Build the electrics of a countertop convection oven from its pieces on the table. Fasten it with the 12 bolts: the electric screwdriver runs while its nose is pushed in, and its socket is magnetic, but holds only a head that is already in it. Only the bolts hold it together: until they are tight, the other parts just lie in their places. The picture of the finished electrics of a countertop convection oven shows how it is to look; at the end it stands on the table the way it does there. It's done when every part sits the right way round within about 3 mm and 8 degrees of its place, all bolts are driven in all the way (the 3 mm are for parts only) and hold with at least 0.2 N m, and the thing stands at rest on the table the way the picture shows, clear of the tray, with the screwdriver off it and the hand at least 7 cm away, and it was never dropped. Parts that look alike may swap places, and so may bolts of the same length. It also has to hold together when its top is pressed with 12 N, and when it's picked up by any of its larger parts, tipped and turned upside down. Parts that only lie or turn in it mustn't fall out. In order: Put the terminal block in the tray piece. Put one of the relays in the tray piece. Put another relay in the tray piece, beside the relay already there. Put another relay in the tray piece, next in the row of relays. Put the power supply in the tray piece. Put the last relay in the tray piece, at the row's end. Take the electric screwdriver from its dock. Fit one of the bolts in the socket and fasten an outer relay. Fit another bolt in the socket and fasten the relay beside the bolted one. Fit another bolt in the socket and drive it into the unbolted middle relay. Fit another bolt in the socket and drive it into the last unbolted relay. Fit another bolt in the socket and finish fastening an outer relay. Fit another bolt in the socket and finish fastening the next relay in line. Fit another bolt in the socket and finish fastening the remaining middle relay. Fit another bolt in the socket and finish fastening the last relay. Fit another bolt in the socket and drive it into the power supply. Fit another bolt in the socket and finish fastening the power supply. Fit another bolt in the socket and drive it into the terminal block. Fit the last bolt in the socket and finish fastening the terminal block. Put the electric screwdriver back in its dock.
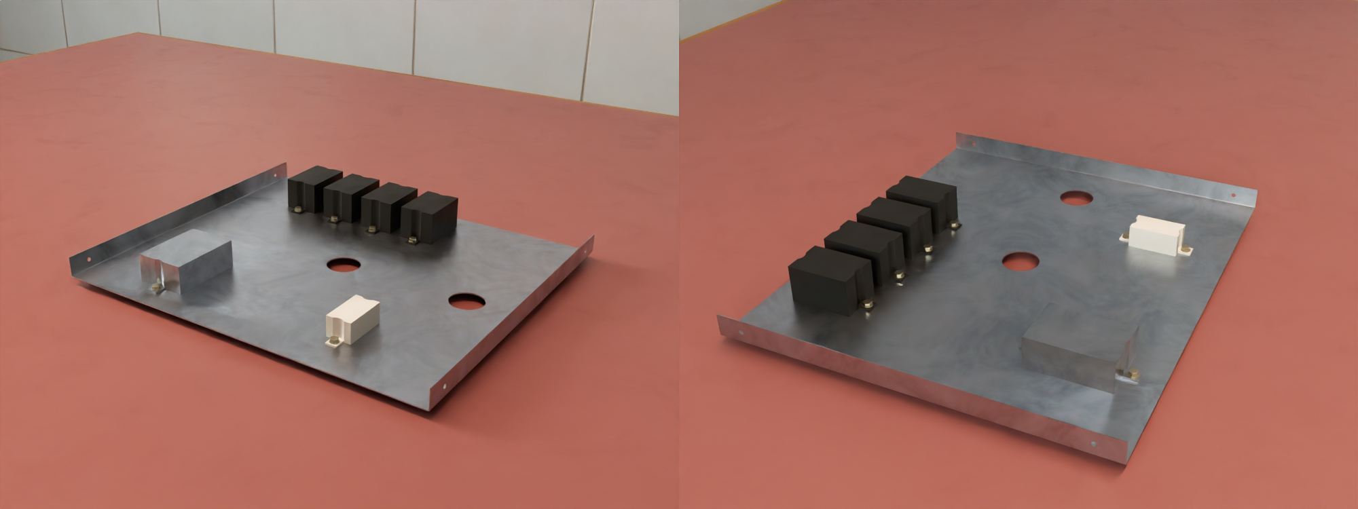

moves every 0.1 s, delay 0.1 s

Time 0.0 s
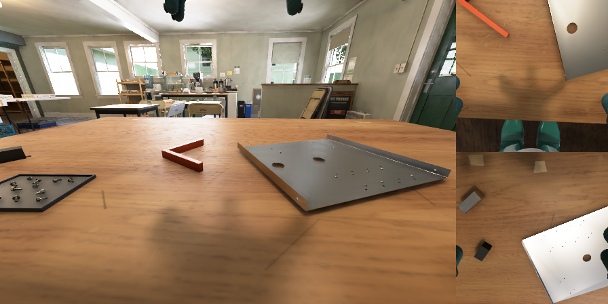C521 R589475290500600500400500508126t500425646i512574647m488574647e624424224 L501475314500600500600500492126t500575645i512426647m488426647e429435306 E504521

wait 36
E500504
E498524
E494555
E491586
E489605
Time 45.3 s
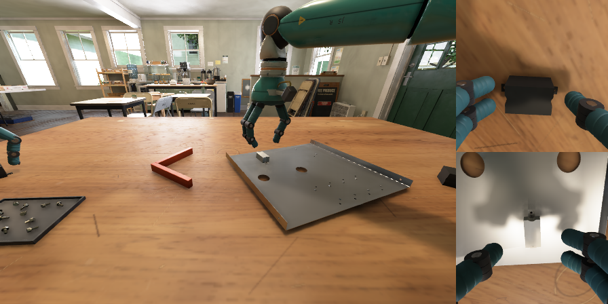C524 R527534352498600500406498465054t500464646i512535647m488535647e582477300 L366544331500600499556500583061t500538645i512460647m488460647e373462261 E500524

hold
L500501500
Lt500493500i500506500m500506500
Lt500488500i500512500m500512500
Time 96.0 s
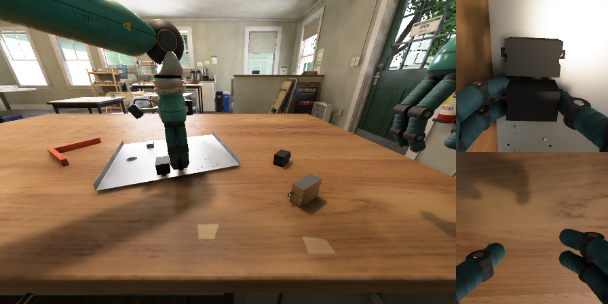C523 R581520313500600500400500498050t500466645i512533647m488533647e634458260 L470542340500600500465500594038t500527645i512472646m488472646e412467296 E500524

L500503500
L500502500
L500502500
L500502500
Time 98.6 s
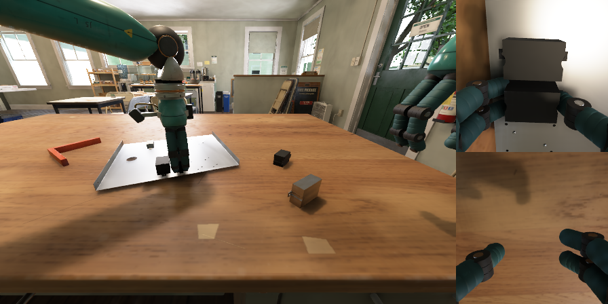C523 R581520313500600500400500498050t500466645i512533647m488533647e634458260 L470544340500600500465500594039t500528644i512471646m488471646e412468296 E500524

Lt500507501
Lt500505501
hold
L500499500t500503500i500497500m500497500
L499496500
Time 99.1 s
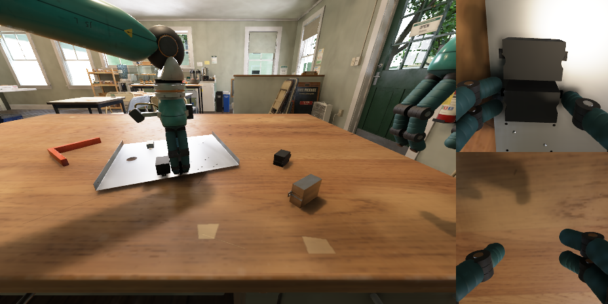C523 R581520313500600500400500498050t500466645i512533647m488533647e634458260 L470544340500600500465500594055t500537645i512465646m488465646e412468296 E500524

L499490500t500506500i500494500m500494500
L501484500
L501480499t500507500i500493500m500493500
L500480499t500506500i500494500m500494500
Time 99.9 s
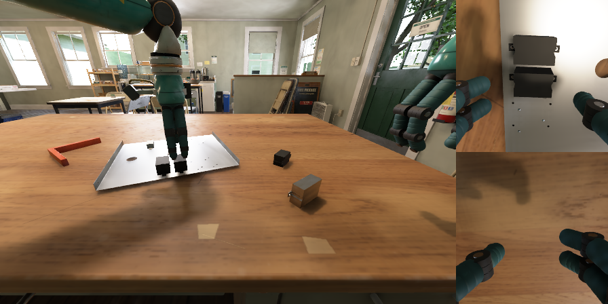C523 R581520313500600500400500498050t500466645i512533647m488533647e634458260 L470533340500600500465500594078t500548645i512453646m488453646e411462296 E500524

hold
hold
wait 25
Rt500499500i500501500
R498501501500498500500t500498500i500502500m500502500
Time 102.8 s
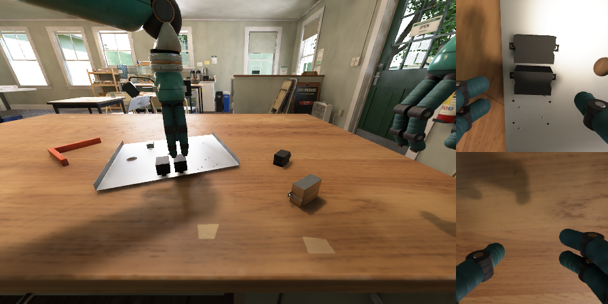C523 R581520313500600500400500498050t500466645i512533647m488533647e634458260 L470532340500600500465500594079t500549645i512453646m488453646e411462296 E500524

R496501503500494500500t500499500i500501500m500501500
R492502507500486500500t500496500i500505500m500505500
R487504512500478500500t500499500i500501500m500501500
R482505517500472500500t500493500i500507500m500507500
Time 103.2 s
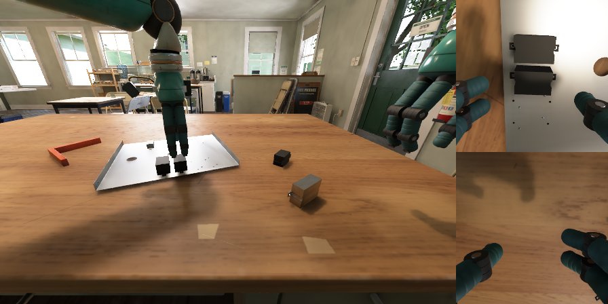C523 R579521315500600500401500483056t500463645i512536647m488536647e633460262 L470532340500600500465500594079t500549645i512453646m488453646e411462296 E500524

R477505521500467500500t500498500i500501500m500501500
R476505521500464500500t500493500i500507500m500507500
R476504520501463500500
R477504518500464500500
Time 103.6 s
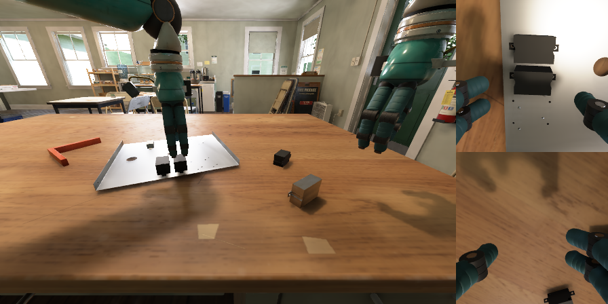C523 R569523324500600500422500438065t500458646i512541647m488541647e626466273 L470532340500600500465500594079t500549645i512453646m488453646e411462296 E500524

R477504518500464500500
R478505518501464500500
R480506519501465500500
R480507519500465500500e479503518
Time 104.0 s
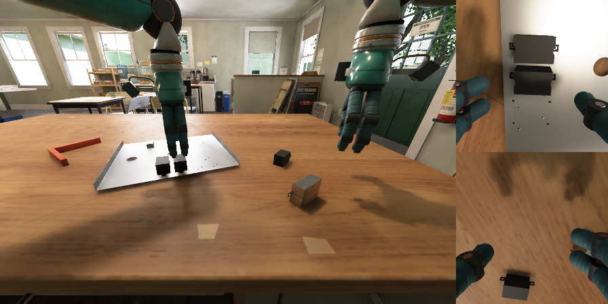C523 R559525332500600500465500406071t500455645i512544647m488544647e617471283 L470532340500600500465500594079t500549645i512453646m488453646e411462296 E500524

R479507520500464500500
R478506520501464500500
R478507519501464500500
R478505520501464500500
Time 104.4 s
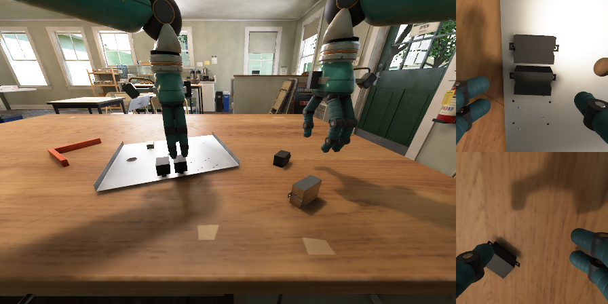C523 R549528340500600499518499402071t500455645i512544647m488544647e607473290 L470532340500600500465500594079t500549645i512453646m488453646e411462296 E500524

R479505520500464500500
R480504518500466500500
R480503515501470500500
R485502512501477500500
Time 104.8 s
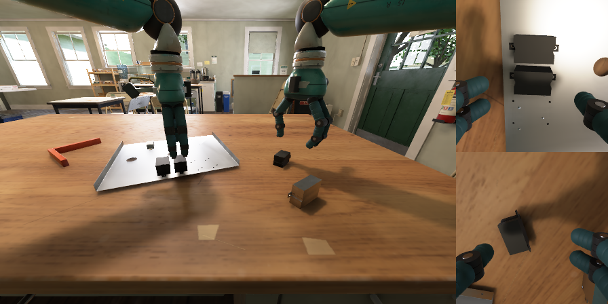C523 R540530348500600499565499424071t500455645i512544647m488544647e596474297 L470532340500600500465500594079t500549645i512453646m488453646e411462296 E500524

R490502508501484500500
R495501505500491500500
hold
hold
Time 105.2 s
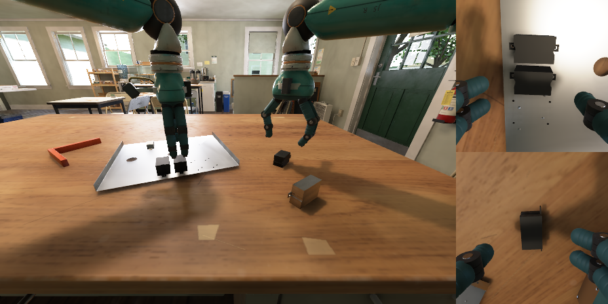C523 R536531351500600499579499439071t500455645i512544647m488544647e590474299 L470532340500600500465500594079t500549645i512453646m488453646e411462296 E500524

hold
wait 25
R500501500t500501500i500499500m500499500
R500504500t500505500i500496500m500497500
R500507500t500509500i500493500m500493500
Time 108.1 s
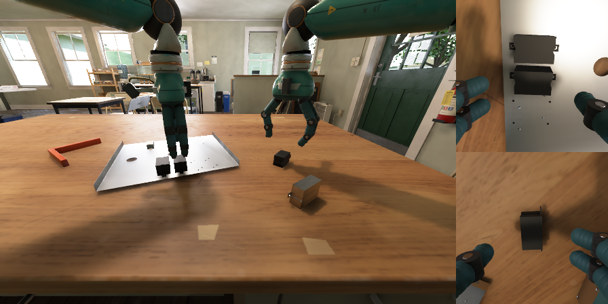C523 R536531351500600499579499439070t500456645i512543647m488543647e590474299 L470532340500600500465500594079t500549645i512453646m488453646e411462296 E500524

R500512500t500514498i500489499m500489499
R500516500t500513498i500489499m500489499
R500520500501501501500t500514497i500488498m500488498
R499520500t500510499i500490499m500490499
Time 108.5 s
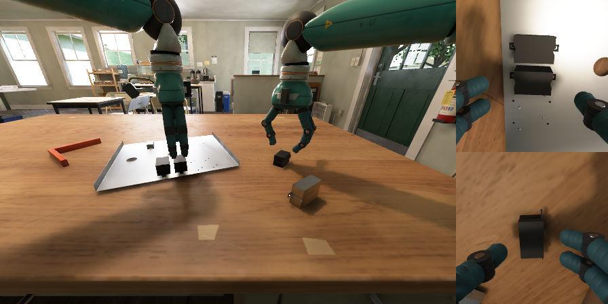C523 R536537351500600500579499439045t500470644i512532646m488532646e589477299 L470532340500600500465500594079t500549645i512453646m488453646e411462296 E500524

R500517500t500494502i500502501m500502501
R500511501
R500507500
R499505499
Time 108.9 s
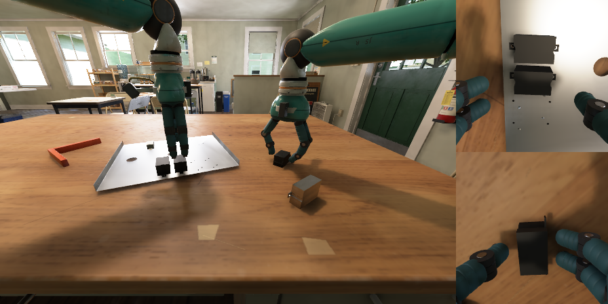C523 R536544351500600500578500438045t500468645i512531646m488531646e589480298 L470532340500600500465500594079t500549645i512453646m488453646e411462296 E500524

hold
hold
Rt500504500i500496500m500496500
Rt500512500i500488500m500488500
Rt500512500m500488500
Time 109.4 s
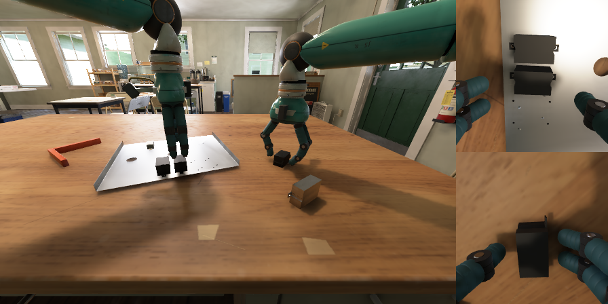C523 R536545351500600500578501438047t500467645i512531646m488532647e589481298 L470532340500600500465500594079t500549645i512453646m488453646e411462296 E500524

Rt500512500i500488500m500488500
Rt500502500i500499500m500498500
Rt500506498i500496499m500495499
Rt500511495i500492497m500492497
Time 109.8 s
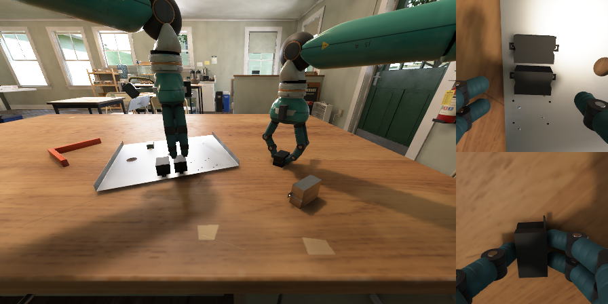C523 R536545351500600500578501438024t500479646i512520647m488520647e589481298 L470532340500600500465500594079t500549645i512453646m488453646e411462296 E500524

Rt500515494i500489496m500489496
Rt500513495m500489496
Rt500513495i500488496m500488496
hold
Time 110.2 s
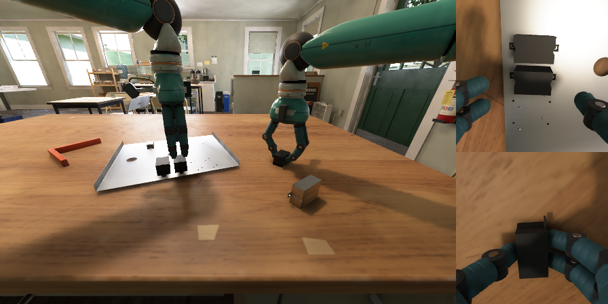C523 R536545351500600500578501438021t500481645i512519646m488519646e589481298 L470532340500600500465500594079t500549645i512453646m488453646e411462296 E500524

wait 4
R500499500
R500497500
R500492499
R499485499
R495481497500497503500 L500498499500501498500t500501500i500499500m500499500
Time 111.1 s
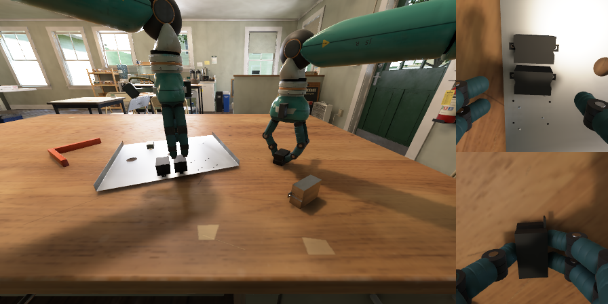C523 R536543351500600500579501438021t500481645i512519646m488519646e589480298 L470532340500600500465500594079t500549645i512453646m488453646e411462296 E500524

R489480492501493507500 L501495496501502495500
R483482485502489512500 L502489490501504489500t500503500i500497500m500497500
R476486478503485517500 L505481484501507482500
R471490473504482521500 L507474479502510476500t500504500i500496500m500496500
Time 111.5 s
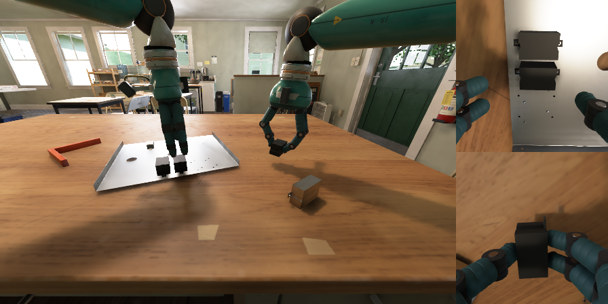C523 R531535347489599501584510446021t500481645i512519646m488519646e593478297 L471530338508600501469502595081t500550645i512452646m488452646e406462293 E500524

R468491471505481523500 L509467475504513471500
R467491470507481523500 L510465474505513469500
R466491469509481524500 L511470477505511470500
R468493470509483523500 L514480481505509474500
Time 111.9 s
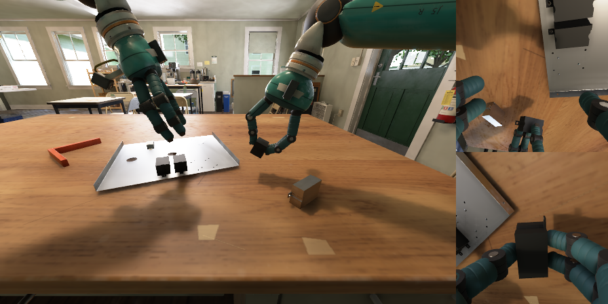C523 R517530335458591501587541472021t500481645i512519646m488519646e603484291 L476516328547588502487504599088t500553646i512448646m488448646e389463281 E500524

R473494475508486520500 L517493486503507482500
R480495482507489515500 L518504491502504489500
R487498488505492510500 L519512496
R492499493502496506500 L516515499
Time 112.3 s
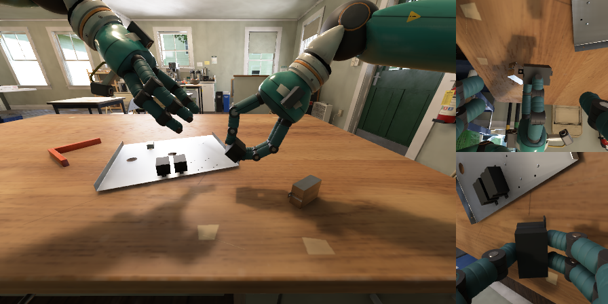C523 R505527324433575500575567497021t500481645i512519646m488519646e607493285 L484512321570572501498500600089t500554645i512448646m488448646e383469275 E500524

R496500497501498503500 L511512500
R499500499 L506507500
hold
hold
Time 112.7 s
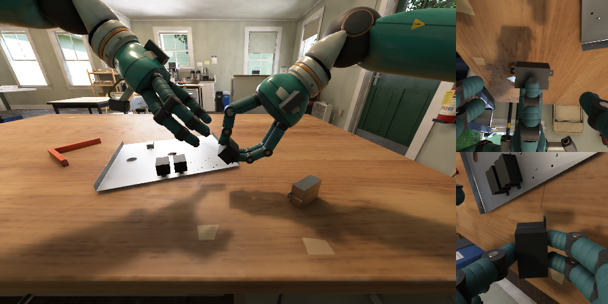C523 R503527321429571498571571502021t500481645i512519646m488519646e607495283 L489517321570571501498500600089t500554645i512448646m488448646e386472278 E500524

hold
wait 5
Rt500513496
hold
hold
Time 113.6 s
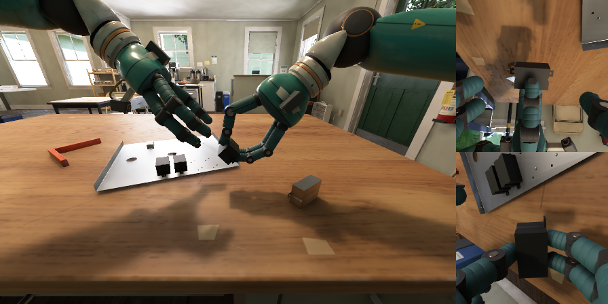C523 R503527321429571498571571502021t500480645i512519646m488519646e607495283 L489517321570571501498500600089t500554645i512448646m488448646e386472278 E500524

hold
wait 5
Ri500489497
hold
hold
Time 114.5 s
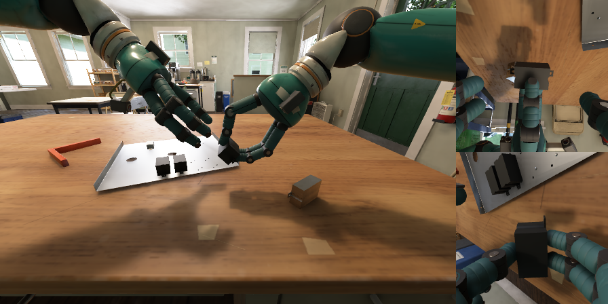C523 R503527321429571498571571502021t500480645i512519646m488519646e607495283 L489517321570571501498500600089t500554645i512448646m488448646e386472278 E500524

hold
hold
hold
hold
hold
hold
hold
Ri500489496
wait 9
Lt500499500i500501500m500501500
L502502500
L504504500t500496500i500502500m500502500
L508509500e505502505
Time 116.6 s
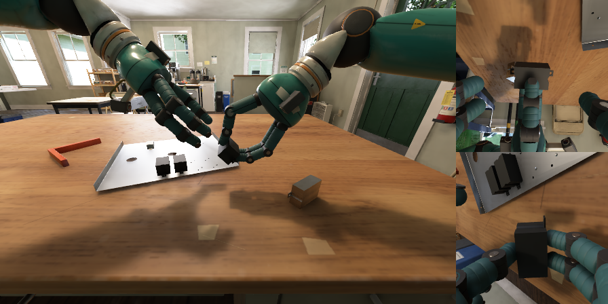C523 R503527321429571498571571502021t500480645i512519646m488519646e607495283 L489517321570571501498500600088t500553645i512448646m488448646e386472278 E500524

L511513500t500493500i500505500m500505500
L513516500t500491500i500507500m500507500
L514517500500499500500t500490500i500508501m500508501
L512515500i500507500m500507500
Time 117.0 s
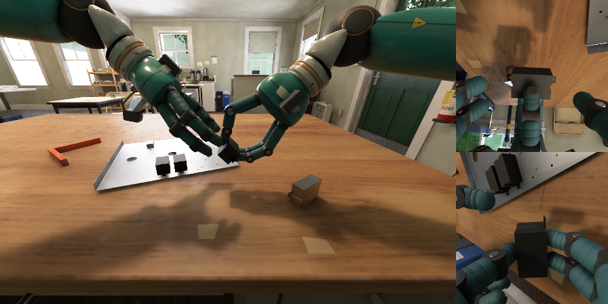C523 R503526321429571498571571502021t500480645i512519646m488519646e607495284 L494522321570571501498500600076t500546645i512453646m488453646e389474281 E500524

L510511500t500494500i500506500m500507500
L507507500t500503500i500501500m500501500
L504504500i500499500
hold
